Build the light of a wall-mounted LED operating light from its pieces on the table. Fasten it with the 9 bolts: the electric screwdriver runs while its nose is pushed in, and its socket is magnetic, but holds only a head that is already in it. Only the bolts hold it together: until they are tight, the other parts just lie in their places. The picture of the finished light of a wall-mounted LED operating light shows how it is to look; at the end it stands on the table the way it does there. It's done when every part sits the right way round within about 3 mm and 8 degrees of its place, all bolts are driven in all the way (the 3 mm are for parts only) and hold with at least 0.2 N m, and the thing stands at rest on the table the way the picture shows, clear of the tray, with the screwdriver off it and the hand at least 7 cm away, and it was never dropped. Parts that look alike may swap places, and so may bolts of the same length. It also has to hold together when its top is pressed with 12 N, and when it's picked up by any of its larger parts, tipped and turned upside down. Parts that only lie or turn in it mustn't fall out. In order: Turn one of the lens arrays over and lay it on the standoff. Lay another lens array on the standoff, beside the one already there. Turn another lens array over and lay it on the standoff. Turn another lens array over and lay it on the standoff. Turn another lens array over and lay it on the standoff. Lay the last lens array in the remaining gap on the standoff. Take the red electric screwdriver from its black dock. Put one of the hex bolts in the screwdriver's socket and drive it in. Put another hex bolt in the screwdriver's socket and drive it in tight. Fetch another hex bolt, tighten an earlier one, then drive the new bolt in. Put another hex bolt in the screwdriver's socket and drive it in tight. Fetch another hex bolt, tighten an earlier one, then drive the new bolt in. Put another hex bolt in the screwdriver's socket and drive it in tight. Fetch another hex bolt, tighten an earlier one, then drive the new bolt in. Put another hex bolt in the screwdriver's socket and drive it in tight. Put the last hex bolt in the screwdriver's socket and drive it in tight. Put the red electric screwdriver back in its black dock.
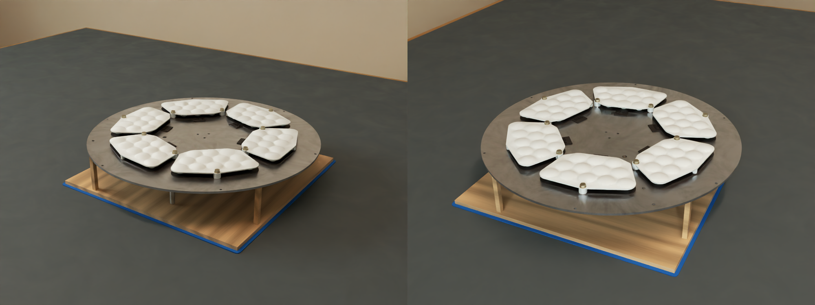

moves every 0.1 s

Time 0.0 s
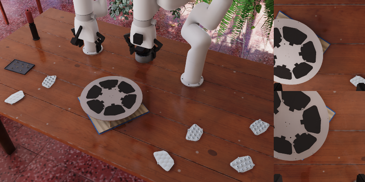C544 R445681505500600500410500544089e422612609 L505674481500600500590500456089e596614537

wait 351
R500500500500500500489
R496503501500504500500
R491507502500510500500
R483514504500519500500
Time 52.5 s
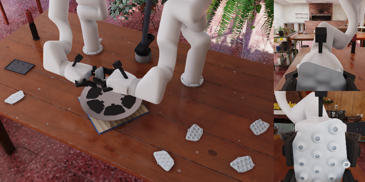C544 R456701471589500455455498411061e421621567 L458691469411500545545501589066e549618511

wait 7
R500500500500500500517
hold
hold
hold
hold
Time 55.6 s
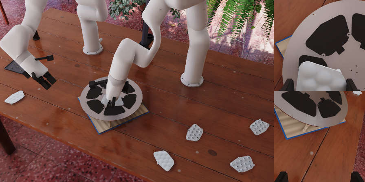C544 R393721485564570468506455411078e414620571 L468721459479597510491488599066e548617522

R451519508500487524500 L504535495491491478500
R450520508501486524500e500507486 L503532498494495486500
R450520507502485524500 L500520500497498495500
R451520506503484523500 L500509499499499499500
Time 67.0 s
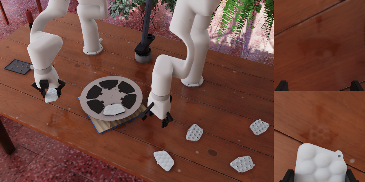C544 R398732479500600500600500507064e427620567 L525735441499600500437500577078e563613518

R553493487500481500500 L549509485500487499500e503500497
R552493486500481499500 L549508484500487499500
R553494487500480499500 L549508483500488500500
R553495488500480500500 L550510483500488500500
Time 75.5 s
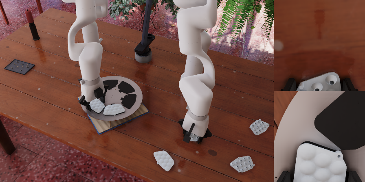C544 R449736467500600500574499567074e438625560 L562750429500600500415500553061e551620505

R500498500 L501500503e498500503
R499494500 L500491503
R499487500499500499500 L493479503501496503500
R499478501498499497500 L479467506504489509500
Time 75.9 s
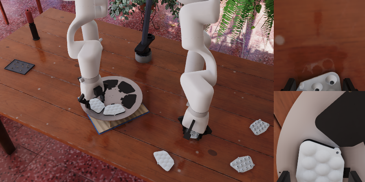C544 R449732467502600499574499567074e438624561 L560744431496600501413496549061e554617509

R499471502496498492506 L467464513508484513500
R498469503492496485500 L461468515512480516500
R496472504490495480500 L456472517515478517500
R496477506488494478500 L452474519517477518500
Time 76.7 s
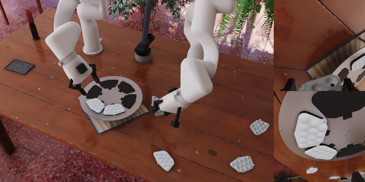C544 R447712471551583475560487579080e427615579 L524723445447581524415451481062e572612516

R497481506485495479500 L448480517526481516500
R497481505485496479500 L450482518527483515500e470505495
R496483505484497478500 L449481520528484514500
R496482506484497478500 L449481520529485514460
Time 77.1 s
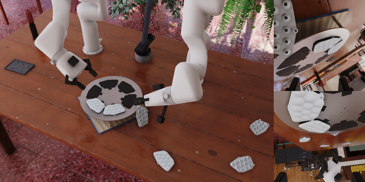C544 R446703473576552462550489586080e424614582 L499714454423553536439453437052e562614514

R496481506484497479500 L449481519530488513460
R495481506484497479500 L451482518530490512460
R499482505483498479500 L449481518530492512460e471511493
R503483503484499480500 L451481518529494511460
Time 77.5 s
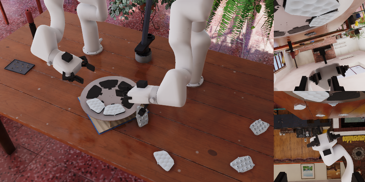C544 R444696475587523456546495589080e420615580 L481707461412526540453474415031e551618511

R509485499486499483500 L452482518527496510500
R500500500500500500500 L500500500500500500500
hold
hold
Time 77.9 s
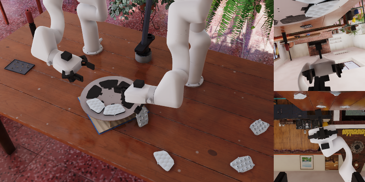C544 R444694475588514455546498589080e420616579 L476705462411519541456481412000e550618510

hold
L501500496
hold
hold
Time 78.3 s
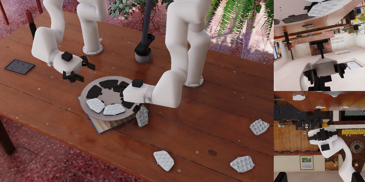C544 R445694475588514456545498589080e420616578 L475705463411519541455481413000e549619511

hold
hold
hold
L500500500
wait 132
L501500500500500500540
L504503498498501499540
L508507496496502498540
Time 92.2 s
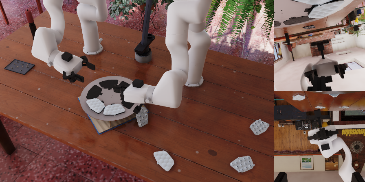C544 R445694476588514455545498589080e420616578 L477706462411520542454480413005e549619510

L514513493492503495540
L521518491488505493540
L526522489486508492540e493503498
L528525490485510491540
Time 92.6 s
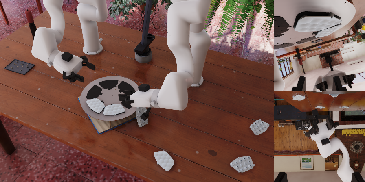C544 R445694476588514455545498589080e420616578 L486714459418537544444470422041e548620509

L530526489485511490540
L531526486485511490500
L531527486486512490500
L530527488487513491500e485510494
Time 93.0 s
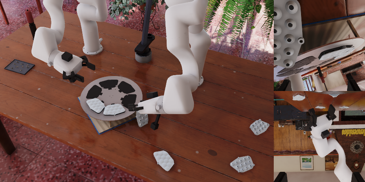C544 R445694476588514455545498589080e420616578 L499725453433557547428464440076e544622507

L529528489488513491500
L524528492489513491500
L517527497491511493500
L508523501494508495500
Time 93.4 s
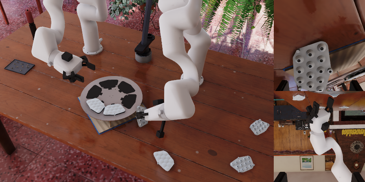C544 R445694476588514455545498589080e420616578 L509737450448570548416465459076e538627504

L502517504497505497500
L497509504
L497504502
hold
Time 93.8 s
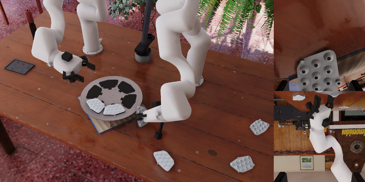C544 R445694476588514455545498589080e420616578 L508741452450572548414466462076e535628504

hold
hold
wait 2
Le504498499
hold
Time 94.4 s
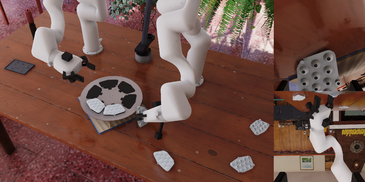C544 R445694476588514455545498589080e420616578 L508741452450572548414466462076e536628504

hold
hold
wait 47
L498503502
L496506505
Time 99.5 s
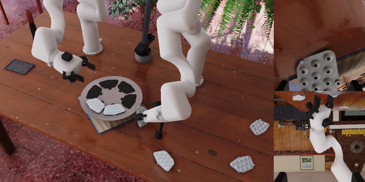C544 R445694476588514455545498589080e420616578 L508741452450572548414466462076e536628504

L495508507
L495507505500500499500
L495506505
L496504504
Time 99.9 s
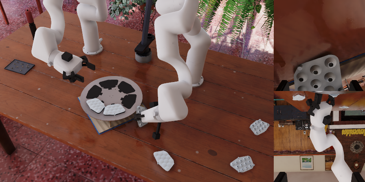C544 R445694476588514455545498589080e420616578 L505744454451572549414467462076e535629504

L499503502
hold
L500501500
L500500500500500500486
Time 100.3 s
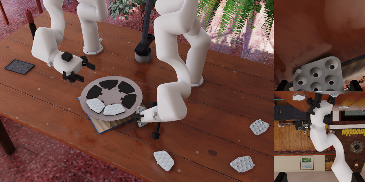C544 R445694476588514455545498589080e420616578 L505745455451572549414467462076e534629504

hold
hold
hold
hold
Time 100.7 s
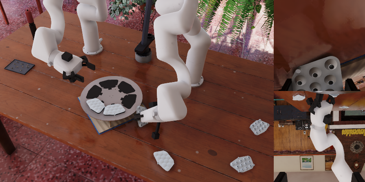C544 R445694476588514455545498589080e420616578 L505745455451572549414467462066e535629504

hold
L499500500500500500496
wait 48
L501499499
L505494496
L510489491498500498500
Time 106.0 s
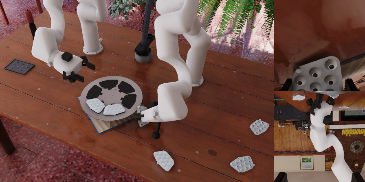C544 R445694476588514455545498589080e420616578 L506743454451573548413467462066e535628504

L517490486491500492500
L520495485485500486500
L523500486482500482500
L523504488480500481500
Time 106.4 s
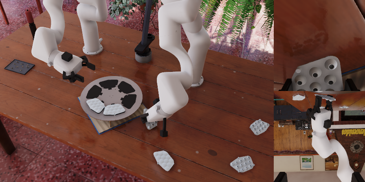C544 R445694476588514456545498589080e420616578 L514741448465587534409476467066e540623512

L521506490479501480500
L521507489479500480500
L518511490481500482500
L516515492484500485500
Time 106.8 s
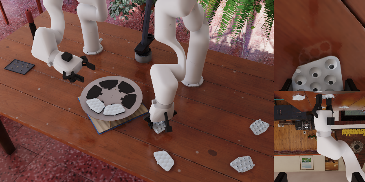C544 R445694476588514456545498589080e420616578 L523744444490599507404493472066e540621523

L509514495490500491500
L504512497
L501509499
L500505500
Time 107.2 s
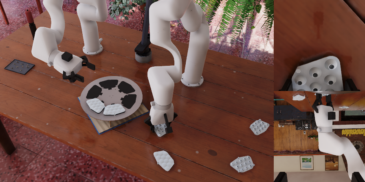C544 R445694476588514455545498589080e420616578 L525750442498600498404498472066e535624524

L500502500
L501502501e496503501
L500502501
hold
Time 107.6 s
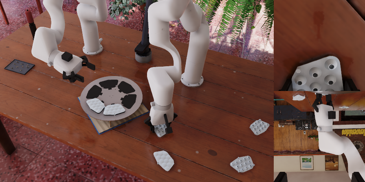C544 R445694476588514455545498589080e420616578 L525750443499600498404498472066e533625525

L500501500
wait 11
L500501500500500500514
L500501500500500500512
hold
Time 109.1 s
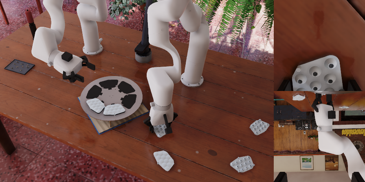C544 R445694476588514455545498589080e420616578 L525751443499600499404498472077e533625524

hold
hold
hold
L500499500
L502495496
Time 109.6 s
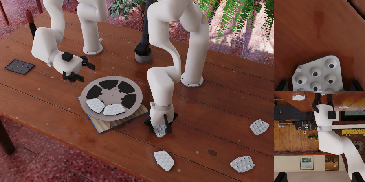C544 R445694476588514455545498589080e420616578 L525751443499600498404498472078e533625524

L504491492
L504492489501500499500
L504496488
L503499492501500499500
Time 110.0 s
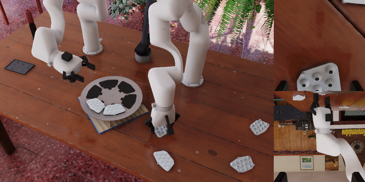C544 R445694476588514455545498589080e420616578 L527748439499600499404499472078e533625523

L502500497
hold
hold
hold
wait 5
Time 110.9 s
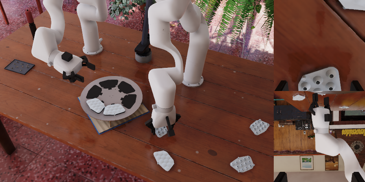C544 R445694476588514455545498589080e420616578 L527748438500600500404500472078e532625522

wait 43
L500503500
L499507500
L499508501
L500506500
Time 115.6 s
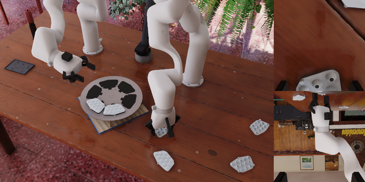C544 R445694476588514455545498589080e420616578 L527750438500600500404500472078e531626521

L501503500
L500502500
hold
L500501499
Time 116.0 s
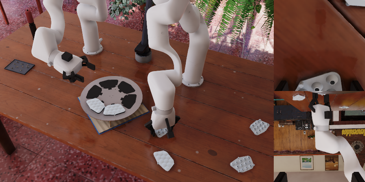C544 R445694476588514455545498589080e420616578 L527751438500600500404500472078e531627521

L500500499500500500460
L500500500500500500460
L500500500500500500460
L501501501500500500460
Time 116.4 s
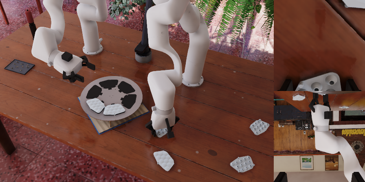C544 R445694476588514455545498589080e420616578 L527751437500600500404500472065e531627521

L500503501500500500460
L500503501500500500490
L500503501500500500490
L500503501500500500490
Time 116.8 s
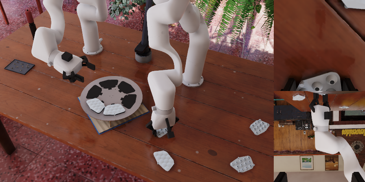C544 R445694476588514455545498589080e420616578 L527750437500600500404500472061e531627521

hold
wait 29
R500500500503500498500 L500496501
R500500501506501496500 L499487501501501501500
R499500502511502493500 L491473502503504507500
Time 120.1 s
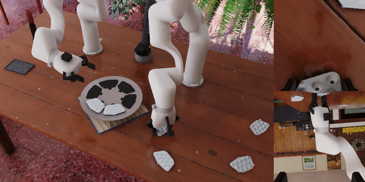C544 R445694476589514456546490588080e419616578 L527747438498600501404499474061e533625522

R499499502517503490500 L481462505506507513500
R499499502521503487500 L472459508508509518500e544477498
R500500503522503485500 L465462512509511523500
R499501503523503485500 L460464514509512527500
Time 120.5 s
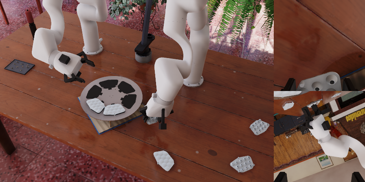C544 R445694477589511455545459580080e419616578 L516732441475596512404477484061e551616521

R499500503523502485500 L458465514509513529500
R499499503523502485500 L455465516508513532500
R500501503523502486500 L455467516507512533500
R500500503523502485500 L455468516506511534500
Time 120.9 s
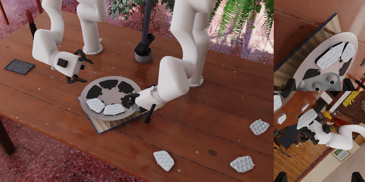C544 R444694478589507455535426557080e418616577 L497718448440575529421438496061e558615516

R500500503523501485500 L455469517504510534500e481507491
R499500502523501486500 L456469516503507534500
R499499502523501485500 L455469516503506534500
R503499501523501485500 L456470515502504532500
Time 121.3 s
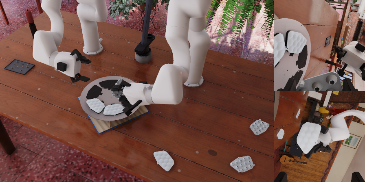C544 R444694479589503455516405527080e418617576 L478705455417538541459409501061e550618512

R508500499522500486500 L457472516502503531500
R516499495516499490500 L459479516502502526500
R519500491510500494500 L464486515501500520500
R517499492505500497500 L473492512501500512500e486507500
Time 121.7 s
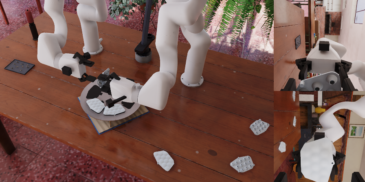C544 R450694477590500456501400502080e418617575 L461695461410505544495400501061e543622509

R510500495 L482498509
R504499497 L491500504
L496501502
R500500500
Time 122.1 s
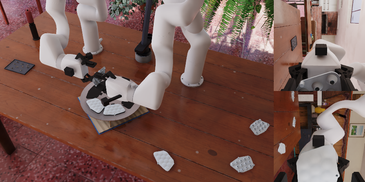C544 R453693475590500456500400500080e419617574 L456694463410501544499400500061e541623510

hold
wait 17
R501500499
R504500497
R509501496
